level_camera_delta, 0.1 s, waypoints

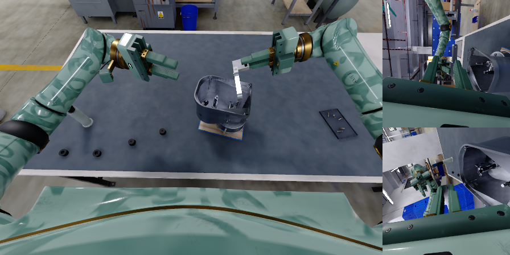R 163 297 373, -94 35 2, 35 94 -3, 9. L -46 257 298, 94 6 -33, 0 98 18, 32. Base. Head 1 62. Camera 1354, 0 89 46, 100 0 0

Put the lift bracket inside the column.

R458479495509498516491 L500500500
